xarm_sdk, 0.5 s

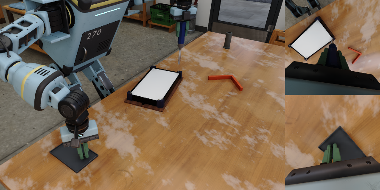R 494 -501 19, 0 0 -100, -54 -84 0, 6. L 470 182 246, 1 -1 -100, 61 80 0, 30. Base. Camera 1008 -854 645, -50 67 -55, 80 60 0
right.set_servo_cartesian([494.1, -500.8, 18.8, -179.7, 0.0, -32.4])
right.set_gripper_position(47)
left.set_servo_cartesian([470.5, 181.7, 245.6, 179.9, 0.6, 142.7])
left.set_gripper_position(230)
base.move(0.0, 0.0, 0.0)

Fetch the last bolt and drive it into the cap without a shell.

right.set_servo_cartesian([493.2, -507.0, 16.8, -179.8, -0.1, -32.3])
right.set_gripper_position(117)
left.set_servo_cartesian([470.2, 181.7, 246.2, 179.9, 0.6, 142.7])
left.set_gripper_position(0)
base.move(0.0, 0.2, 0.0)
